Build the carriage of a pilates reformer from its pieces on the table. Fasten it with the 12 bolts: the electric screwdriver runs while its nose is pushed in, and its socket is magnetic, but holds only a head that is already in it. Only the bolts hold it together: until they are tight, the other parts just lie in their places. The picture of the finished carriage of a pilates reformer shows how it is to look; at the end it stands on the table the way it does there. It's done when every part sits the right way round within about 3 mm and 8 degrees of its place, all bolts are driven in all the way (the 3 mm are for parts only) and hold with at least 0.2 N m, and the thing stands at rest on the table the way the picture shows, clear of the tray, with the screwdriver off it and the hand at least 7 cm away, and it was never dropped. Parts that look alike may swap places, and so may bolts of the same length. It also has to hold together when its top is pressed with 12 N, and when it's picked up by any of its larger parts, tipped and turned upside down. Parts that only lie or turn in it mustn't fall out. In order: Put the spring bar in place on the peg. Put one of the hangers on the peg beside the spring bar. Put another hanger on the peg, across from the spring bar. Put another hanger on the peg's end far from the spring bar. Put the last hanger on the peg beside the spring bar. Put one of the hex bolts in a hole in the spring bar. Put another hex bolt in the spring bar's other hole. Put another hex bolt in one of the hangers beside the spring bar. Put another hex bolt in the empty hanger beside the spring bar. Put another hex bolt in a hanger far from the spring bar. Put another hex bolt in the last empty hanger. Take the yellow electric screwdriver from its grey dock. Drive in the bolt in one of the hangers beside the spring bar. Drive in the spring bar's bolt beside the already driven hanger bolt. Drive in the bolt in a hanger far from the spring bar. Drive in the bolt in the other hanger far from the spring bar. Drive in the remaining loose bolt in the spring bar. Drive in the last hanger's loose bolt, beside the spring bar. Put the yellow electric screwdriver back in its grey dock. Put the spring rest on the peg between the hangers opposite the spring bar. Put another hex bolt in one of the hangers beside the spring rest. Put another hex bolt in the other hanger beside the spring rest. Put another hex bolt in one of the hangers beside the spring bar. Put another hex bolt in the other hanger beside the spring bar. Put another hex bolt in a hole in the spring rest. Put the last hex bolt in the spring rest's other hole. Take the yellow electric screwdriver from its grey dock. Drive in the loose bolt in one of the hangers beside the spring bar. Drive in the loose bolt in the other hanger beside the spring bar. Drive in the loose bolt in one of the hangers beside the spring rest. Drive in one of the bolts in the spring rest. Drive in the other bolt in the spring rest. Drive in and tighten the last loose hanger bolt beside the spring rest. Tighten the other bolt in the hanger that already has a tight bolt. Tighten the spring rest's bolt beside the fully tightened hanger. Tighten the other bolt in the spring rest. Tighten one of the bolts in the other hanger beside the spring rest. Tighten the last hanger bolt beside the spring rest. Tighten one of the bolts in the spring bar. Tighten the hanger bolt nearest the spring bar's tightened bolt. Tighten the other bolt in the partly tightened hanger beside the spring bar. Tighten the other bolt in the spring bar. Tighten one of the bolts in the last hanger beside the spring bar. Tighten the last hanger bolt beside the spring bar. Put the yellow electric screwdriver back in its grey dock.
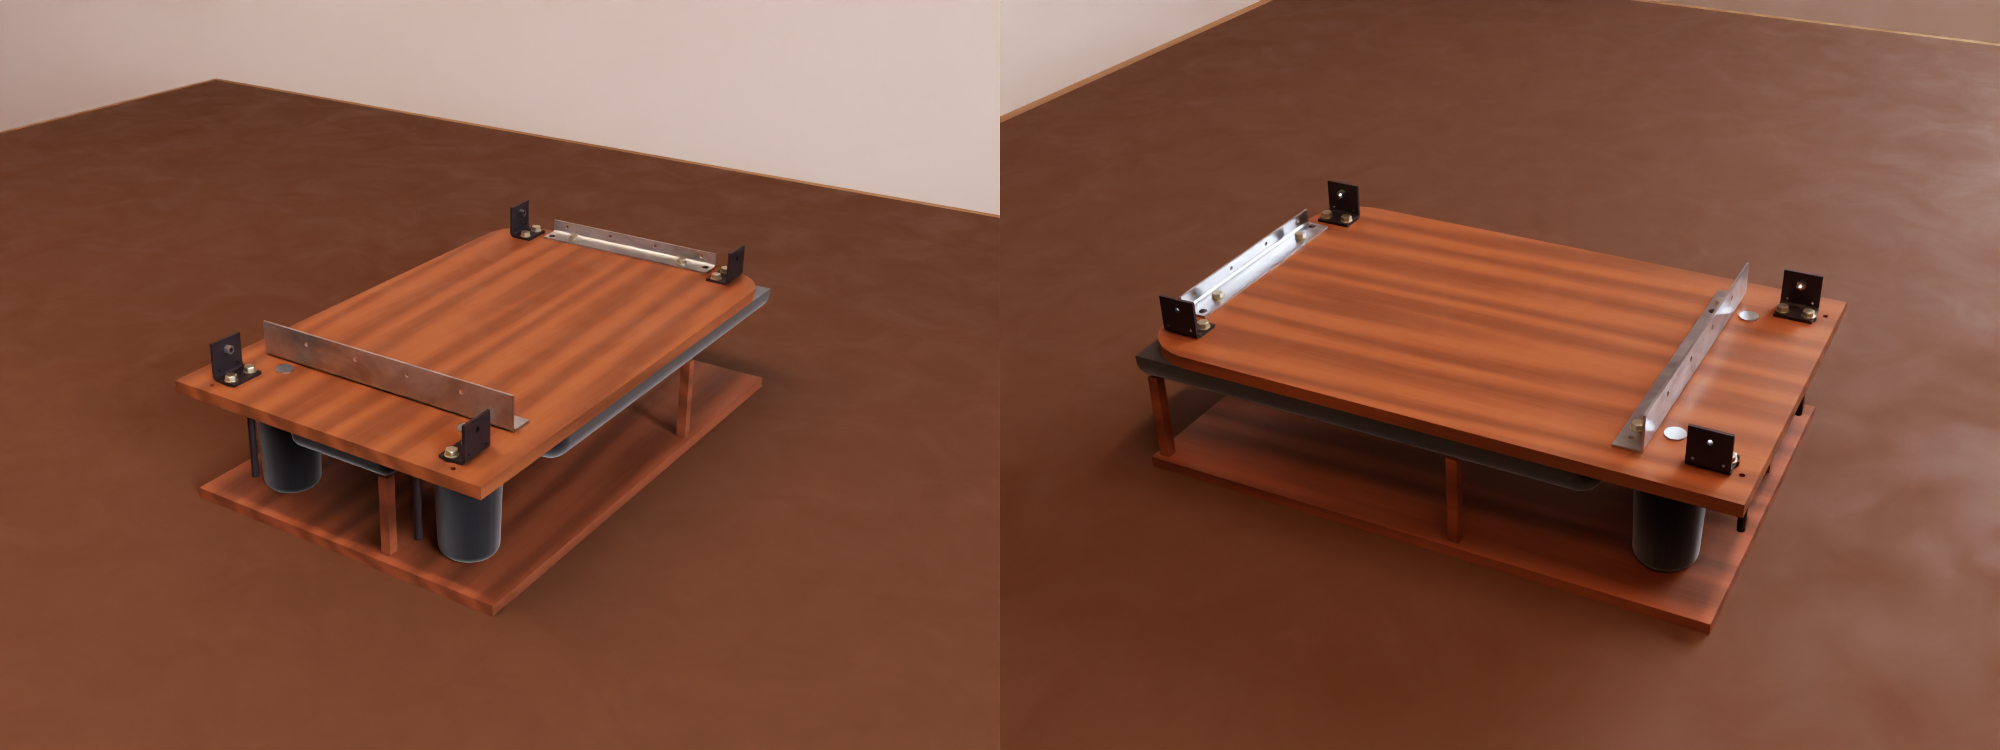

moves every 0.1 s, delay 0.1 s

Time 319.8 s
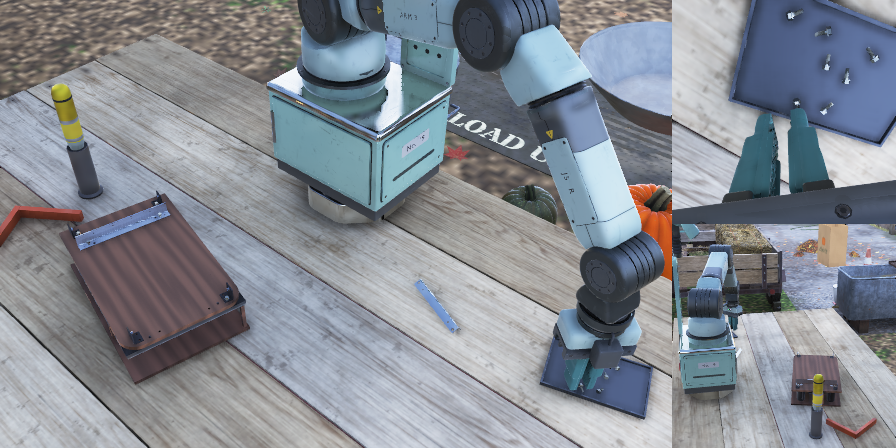C541 R588713403499600501600501509013e553599454

R504503498500499499500
hold
hold
hold
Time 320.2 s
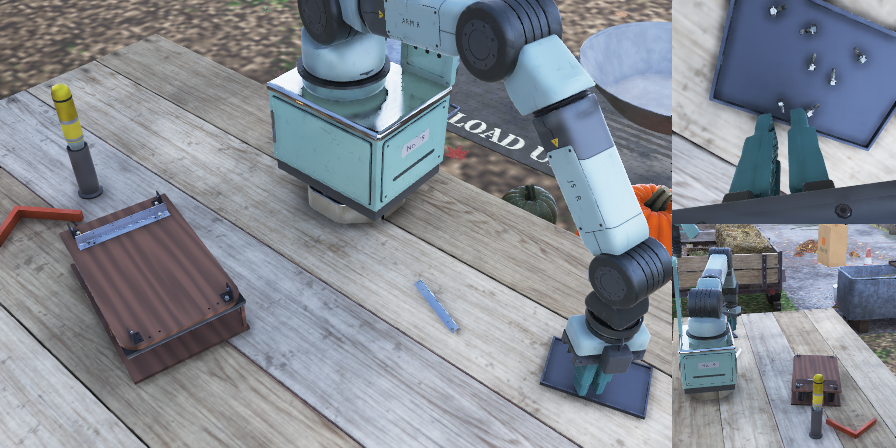C541 R590714403500600501599500510013e555603454

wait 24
R500501502
R499502505
R499504510
R499505513
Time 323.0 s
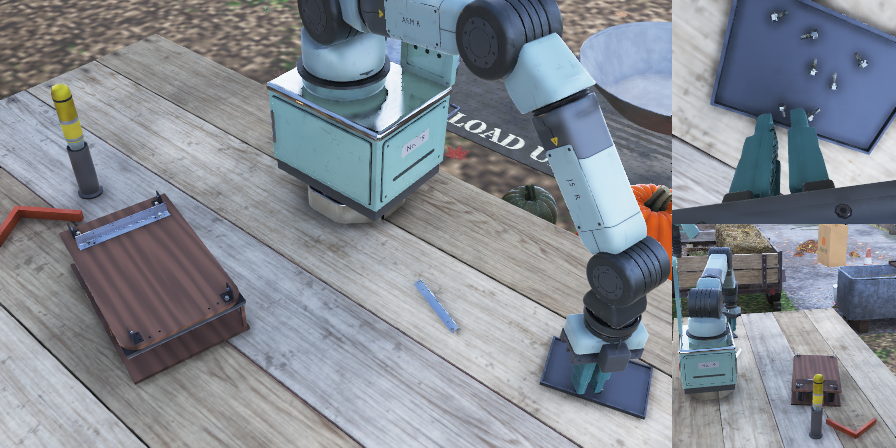C541 R589715404500600501599500510013e555602454

R499506513
R499508510
R499508506
R500507503500500500487
